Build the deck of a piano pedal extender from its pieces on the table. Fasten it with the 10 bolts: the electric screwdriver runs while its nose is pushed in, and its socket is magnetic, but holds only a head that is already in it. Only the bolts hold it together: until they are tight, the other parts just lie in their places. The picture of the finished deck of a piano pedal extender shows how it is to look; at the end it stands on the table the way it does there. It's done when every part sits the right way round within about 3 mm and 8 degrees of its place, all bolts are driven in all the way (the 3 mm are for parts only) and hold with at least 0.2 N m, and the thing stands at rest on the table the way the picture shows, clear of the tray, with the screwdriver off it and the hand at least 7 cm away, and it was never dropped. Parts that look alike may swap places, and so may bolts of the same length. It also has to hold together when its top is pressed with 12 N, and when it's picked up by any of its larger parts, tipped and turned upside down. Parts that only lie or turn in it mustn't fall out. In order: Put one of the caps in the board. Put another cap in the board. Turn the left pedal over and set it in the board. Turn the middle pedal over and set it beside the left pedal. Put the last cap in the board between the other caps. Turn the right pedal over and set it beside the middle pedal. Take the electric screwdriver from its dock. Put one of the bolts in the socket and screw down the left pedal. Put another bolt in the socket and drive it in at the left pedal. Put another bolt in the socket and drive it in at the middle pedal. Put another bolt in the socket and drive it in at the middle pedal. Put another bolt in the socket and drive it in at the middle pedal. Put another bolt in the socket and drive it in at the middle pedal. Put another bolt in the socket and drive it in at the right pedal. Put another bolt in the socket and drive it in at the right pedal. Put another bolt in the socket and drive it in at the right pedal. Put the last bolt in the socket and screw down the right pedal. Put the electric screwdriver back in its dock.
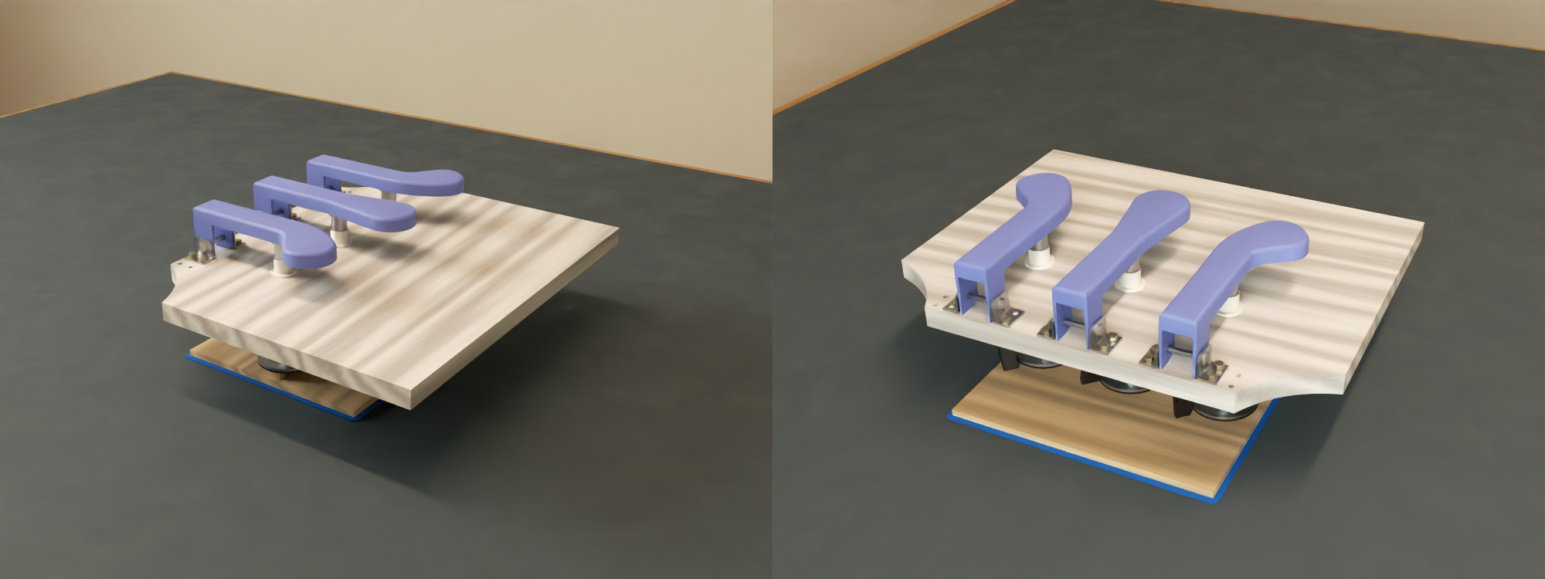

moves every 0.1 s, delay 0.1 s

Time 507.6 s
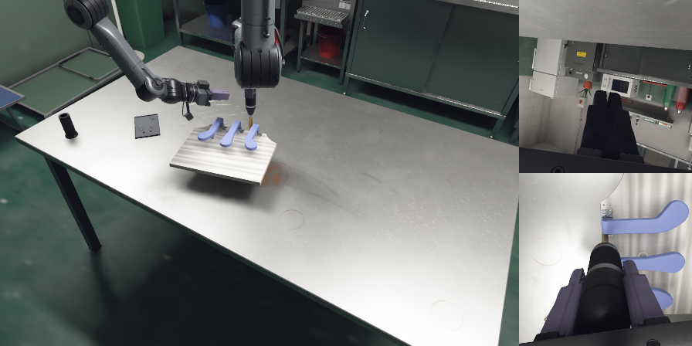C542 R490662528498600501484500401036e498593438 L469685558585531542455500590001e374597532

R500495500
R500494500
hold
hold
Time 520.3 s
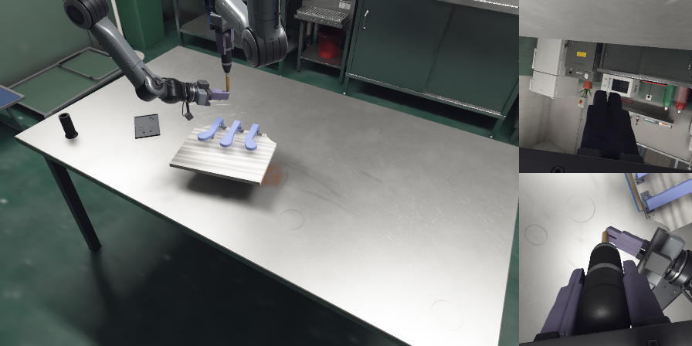C542 R470640561498600502447500415036e502598476 L469685558585531542456500590001e374596532

R500499500
hold
hold
hold
R500499500499500499500
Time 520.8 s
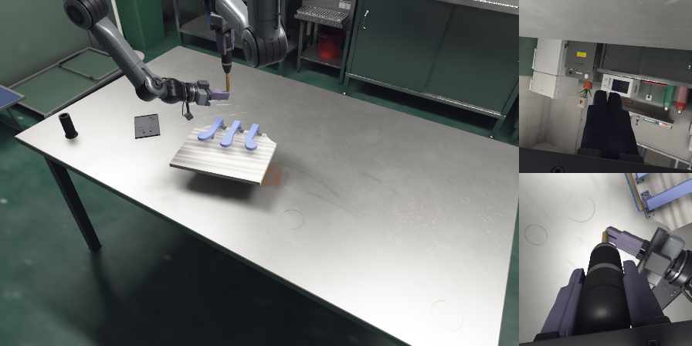C542 R470640561498600502447501415036e502598476 L469685558585531542456500590001e374596532

hold
hold
hold
hold
hold
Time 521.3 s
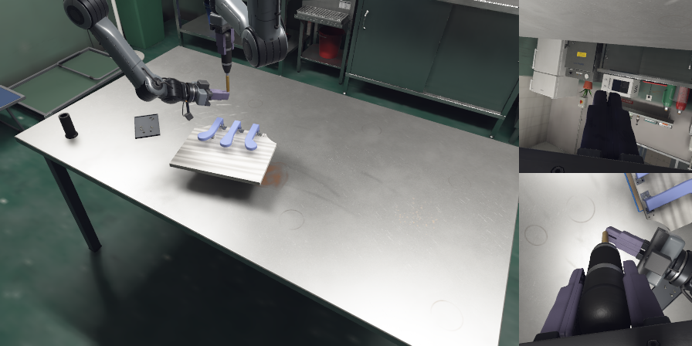C542 R470640561498600502447501415036e502598476 L469685558585531542456500590001e374596532

hold
hold
hold
hold
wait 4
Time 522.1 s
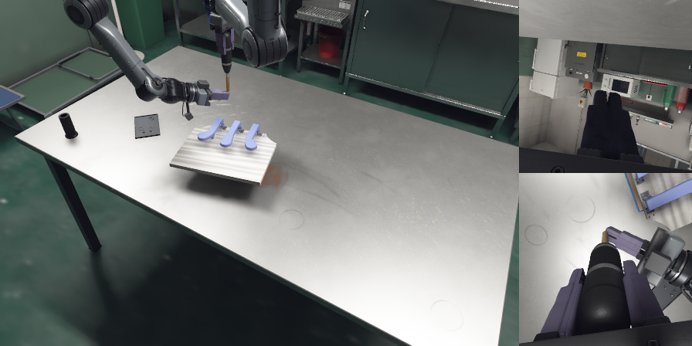C542 R470640561498600502447501415036e502598476 L469685558585531542456500590001e374596532

hold
hold
L500500500500500500520
hold
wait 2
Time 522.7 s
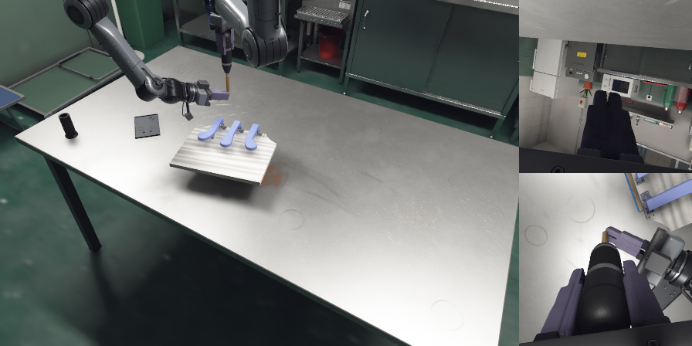C542 R470640561498600502447500415036e502598476 L469685558585531542456500590001e374596532

hold
hold
hold
hold
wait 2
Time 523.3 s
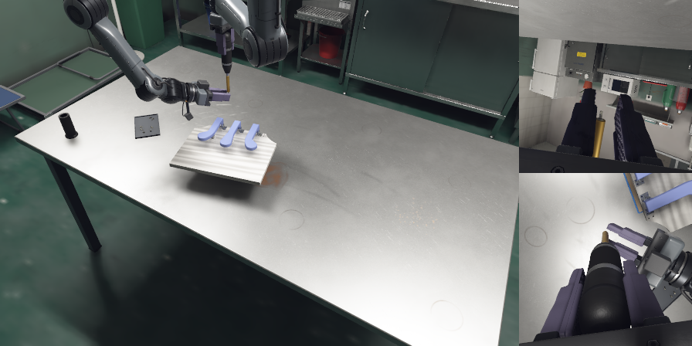C542 R470640561499600501447500415036e502598477 L469685558585531542456500590021e374596532

hold
hold
hold
hold
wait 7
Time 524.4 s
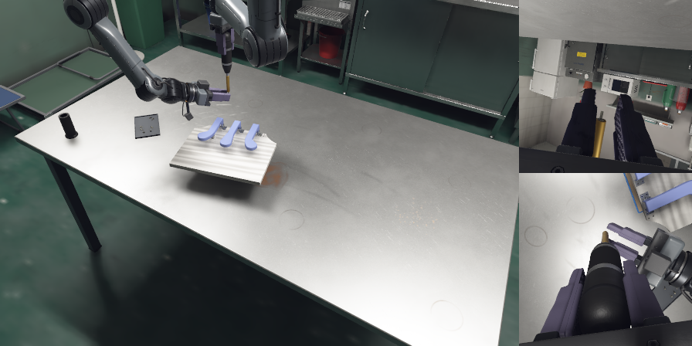C542 R470640561499600501447500415036e502598477 L469685558585531542456500590021e374596532

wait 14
R501498499 L497501500501501501506
R504495492500497501500 L485501496504502504500
R508494483500494501500 L472501493510505510500e476494513
R512501472500490500500 L465500495519511519500
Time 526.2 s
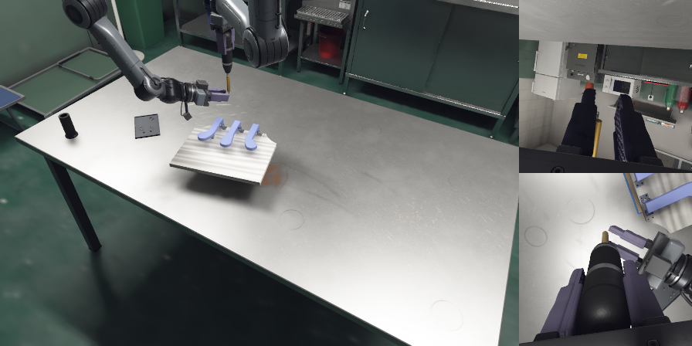C542 R471639560498600501449500414036e502598475 L467686558585532542457496590021e371596533

R516508466500487499500 L465499502526516526500
R518511464500486500500 L464498504529519529500
R519511463499486500500 L464498502528522529500
R518511463499486500500 L463498502527524528500e479476534
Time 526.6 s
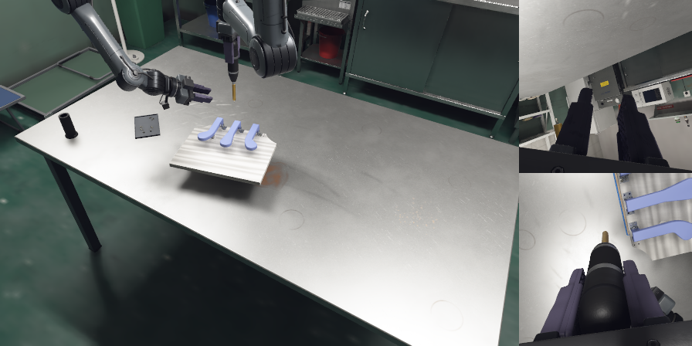C542 R478643544498600501467500405036e507597455 L448685558578550537493448585027e355586550

R517512467500487500500 L464498503526525527500
R512516476500491500500 L464498503525527527500
R507520486500495499500 L463498502524529526500
R502521495 L462498504522531525500
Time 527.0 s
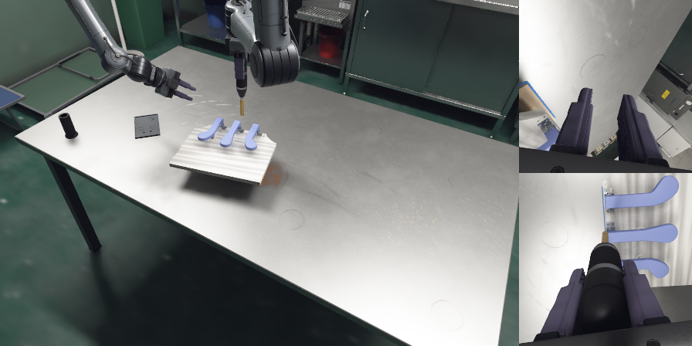C542 R484650531498600500483500401036e506593442 L431684559567567531548428551027e347575562

R501519498 L462499503520533525500e482474517
R500510500 L463498503519534524500e478476510
L462498502518535523500e479476508
L463497502516537522500e481476507
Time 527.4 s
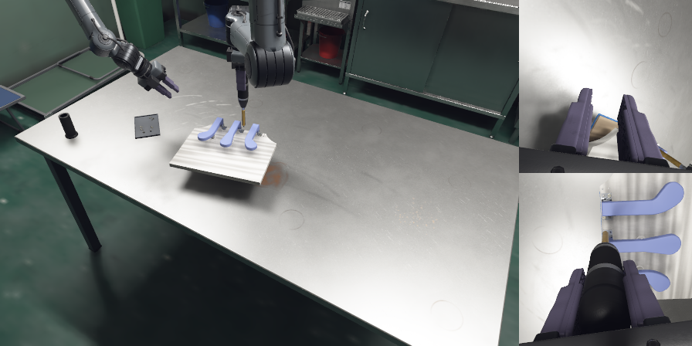C542 R484656530498600501484500401036e504593441 L416682561555580525582443503027e340567567

L463497502514538521500e481477504
L463497503512539520500
L463498502511540519500e485480502
L463501503509540518500
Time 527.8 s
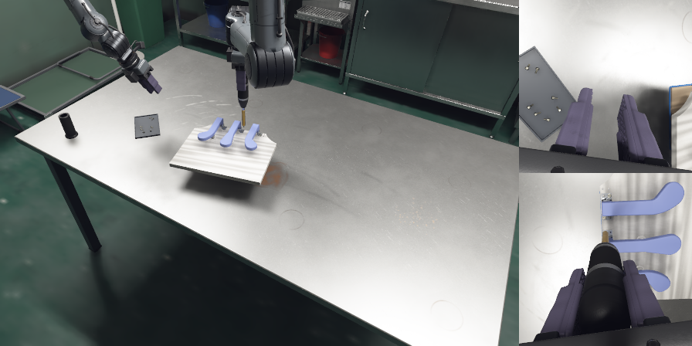C542 R484656530498600501484500401036e504593441 L399680563537592516576480438027e331555570

L465508500506537516500e495491502
L475518502504528511500
L485527500502518507500e511513500
L494531500501509504500
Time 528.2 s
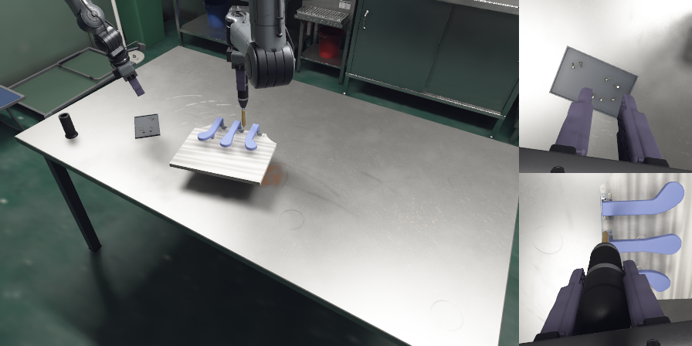C542 R484656530498600501484500401036e504594441 L387684564525596510543498410027e330553570

L499532500
L500532500
L500532499500500500500
L500532500
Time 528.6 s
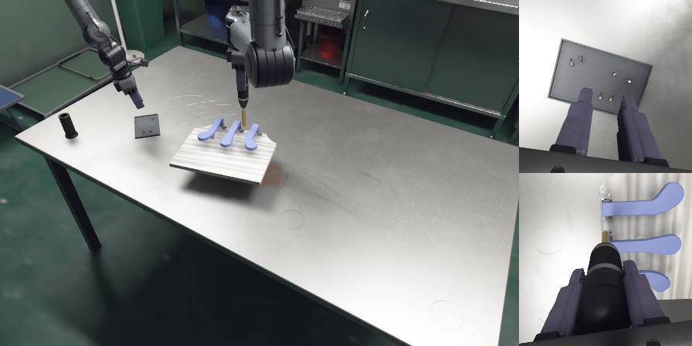C542 R484656530498600500484500401036e504593441 L385700563522597508535500406027e340565568

L501531501
L500528500
L500523500
L500513500
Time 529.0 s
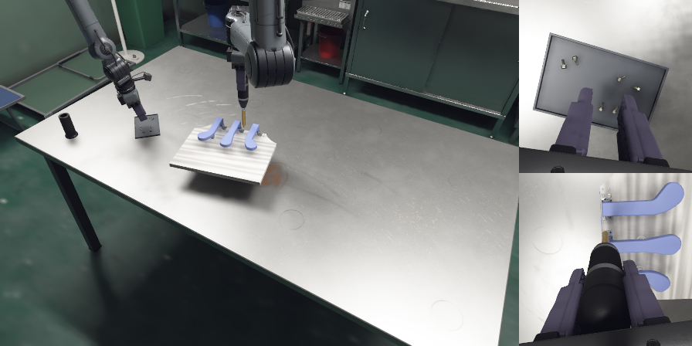C542 R484656530498600501484500401036e504593441 L386713563522597508535500406027e348575564

hold
hold
hold
hold
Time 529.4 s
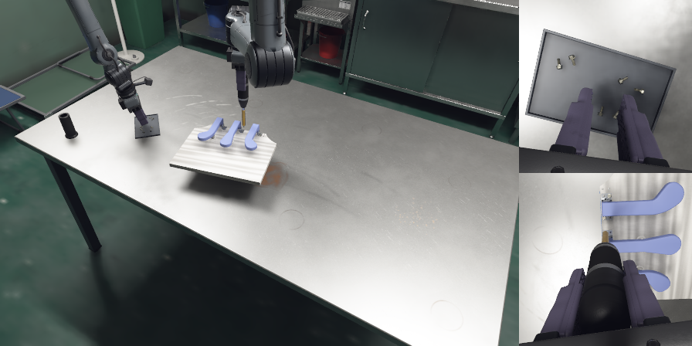C542 R484656530498600501484500401036e504593441 L386715563522597509535500406027e349576563

hold
hold
hold
hold
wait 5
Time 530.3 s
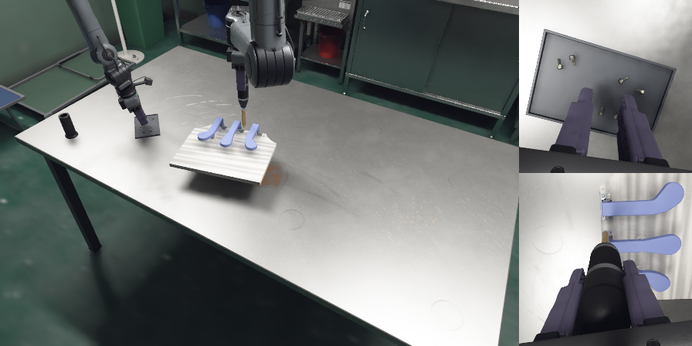C542 R484656530498600501484500401036e504593441 L386715563522597509535500406027e349575563

hold
hold
hold
hold
hold
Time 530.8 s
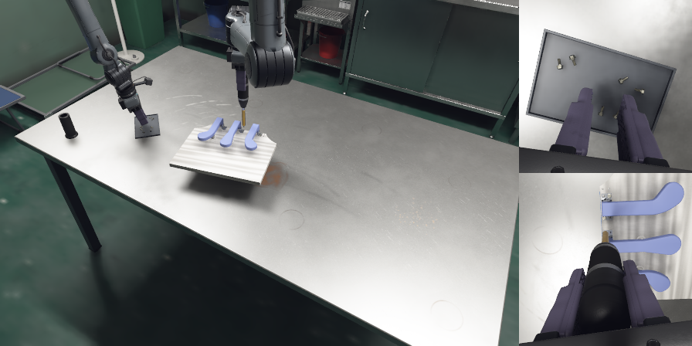C542 R484656530498600501484500401036e504593441 L386715563522597509535500406027e349575563

hold
hold
hold
hold
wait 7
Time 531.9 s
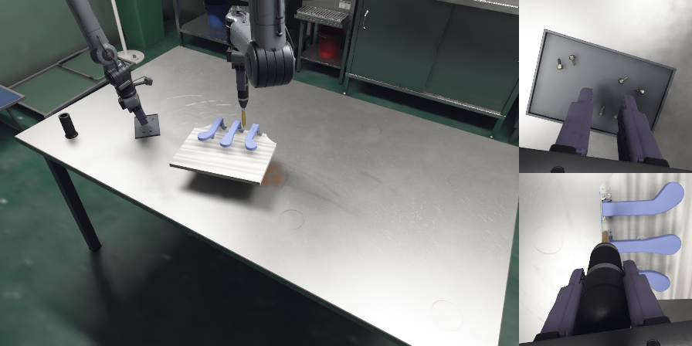C542 R484656530498600501484500401036e504593441 L386715563522597509535500406027e349575563

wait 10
L500500500500500500485
R498502497 L498502499501504496500
R495505492 L497503499502508491500
R495506491 L495504497503510489500
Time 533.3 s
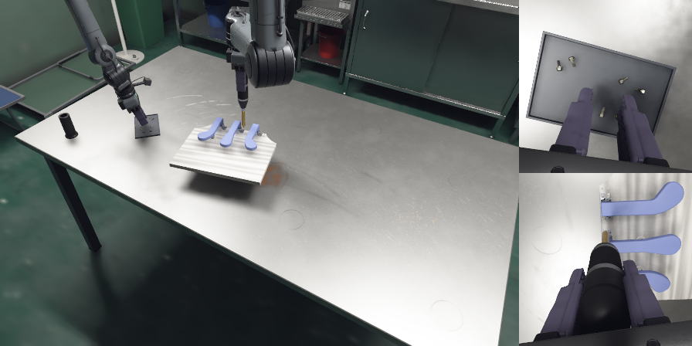C542 R483657529498600501484500401036e504593440 L385716563529595508529500404027e348576562

R498504496 L497505497503510489500
L499505499503507492500
R500500501 L500506500502503496500
R500501501 L500506499
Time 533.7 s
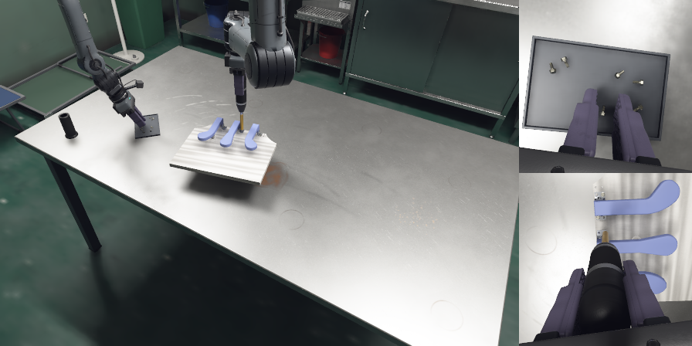C542 R482659528498600500484500401036e504593439 L384718563540591508519500402013e349579558

L500504500
R500500501 L500503500
hold
R500500500 L500501500
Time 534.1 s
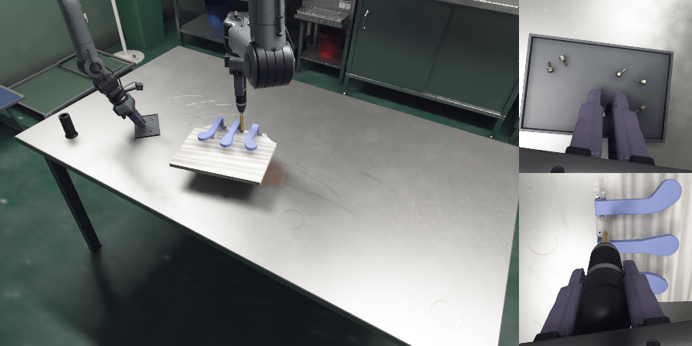C542 R482660528498600501484500401036e504593440 L384720562541591509519501402012e350582555

L500500501500500500487
hold
R500499500 L500500500
hold
hold
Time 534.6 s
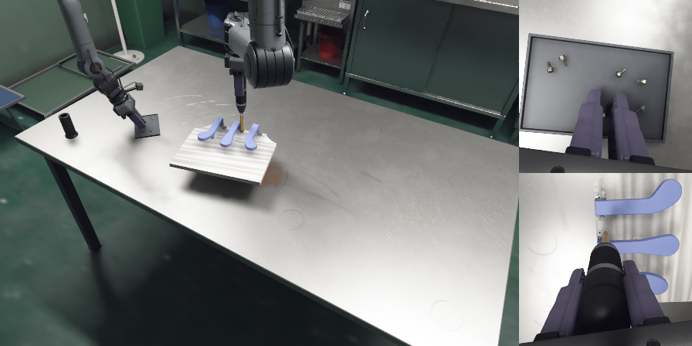C542 R482660528498600501484500401036e503593440 L384720562541591509519501402011e350582555

R500499500
hold
hold
R500500500
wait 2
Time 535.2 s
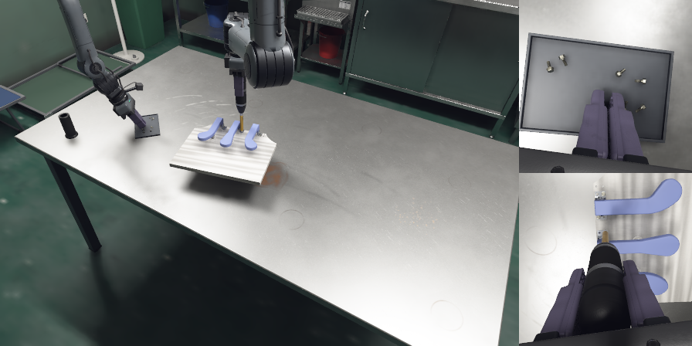C542 R482660528498600501484500401036e503593440 L384720562541591509519501402006e350582555

hold
R500499500
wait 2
R500499500
R500500500
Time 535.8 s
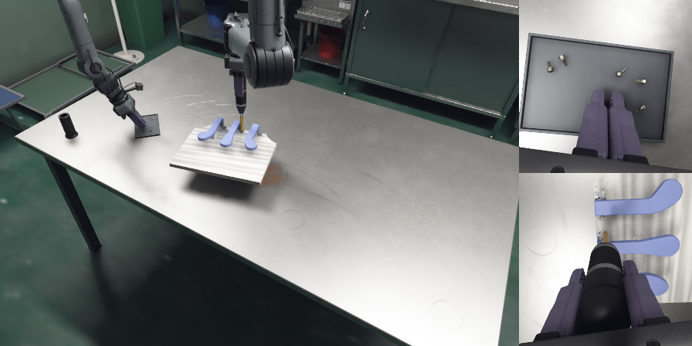C542 R482660528498600501484500401036e503593440 L384720562541591509519501402006e350582555

hold
hold
hold
hold
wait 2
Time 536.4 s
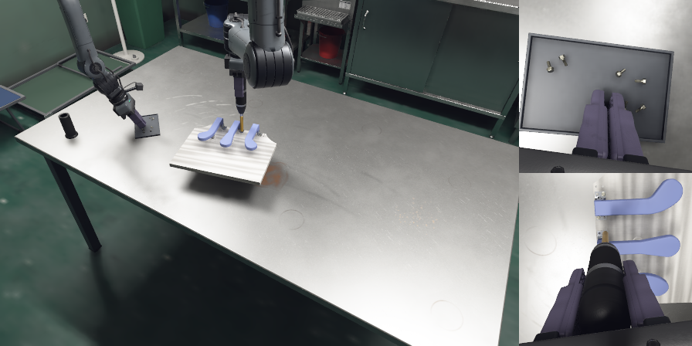C542 R482661528498600501484500401036e503593440 L384720562541591509519501402006e350582555

hold
hold
hold
hold
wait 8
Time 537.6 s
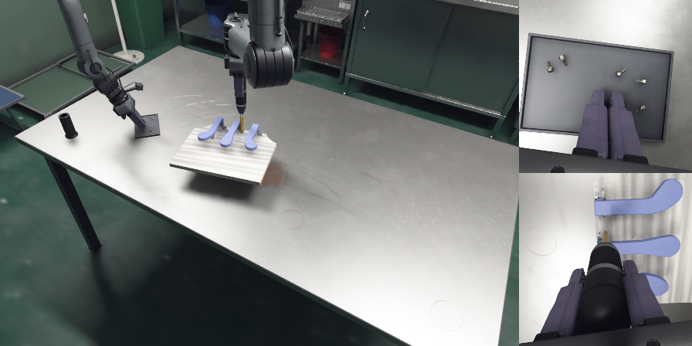C542 R482661528498600501484500401036e503593440 L384720562541591509519501402006e350582555

hold
hold
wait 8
L499496502
R501500501 L498491505
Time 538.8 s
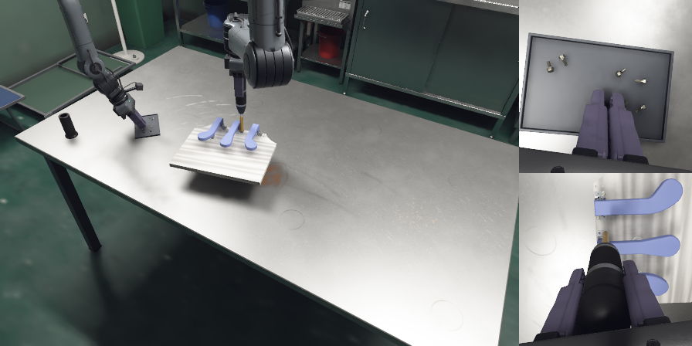C542 R482661528498600501484500401036e503593440 L384719562541591508519501402006e350581556

L498494506
R500500501 L500503503
R502500499 L501507500
R502500498 L500505499500500500514
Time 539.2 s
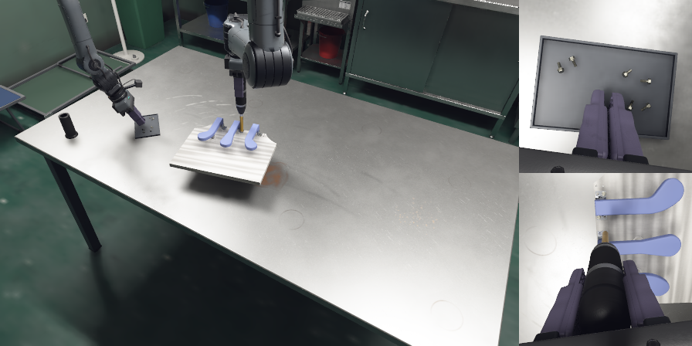C542 R482661528498600500484500401036e502593440 L383719564541591508519500402006e350581556

L499502501500500500507
hold
hold
hold
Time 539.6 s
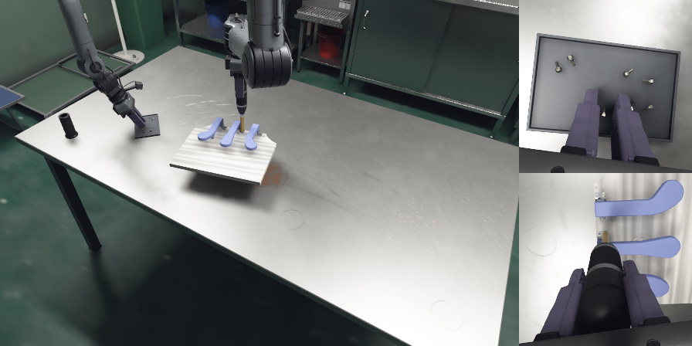C542 R483661528498600501484501401036e502593439 L383719564541591508519500402014e351581556

hold
hold
R500500501
R498500503
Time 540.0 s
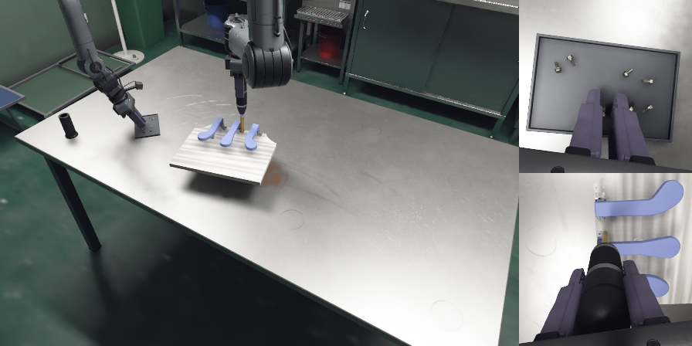C542 R483661528498600501484501401036e502593439 L383719564541591508519500402013e351581556

R498500503
hold
R499500498
R500500496 L500500500500500500515
